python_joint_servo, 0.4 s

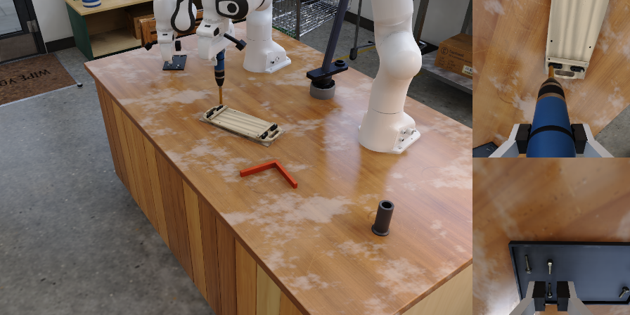R joints -35 17 1 154 -2 10 -180, 388 -584 35, -2 1 -100, -55 -84 0, 10. L joints 38 16 17 115 -6 51 -2, 410 -121 219, -1 3 -100, 87 49 1, 37. Camera 1173 1180 917, -43 -67 -60, -84 55 -2
right.servo_j([-0.617, 0.305, 0.012, 2.682, -0.031, 0.176, -3.139])
right.gripper.move(0.010)
left.servo_j([0.669, 0.287, 0.288, 2.003, -0.107, 0.888, -0.032])
left.gripper.move(0.037)

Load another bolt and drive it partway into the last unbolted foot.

left.servo_j([0.670, 0.290, 0.287, 2.005, -0.110, 0.882, -0.030])
left.gripper.move(0.000)
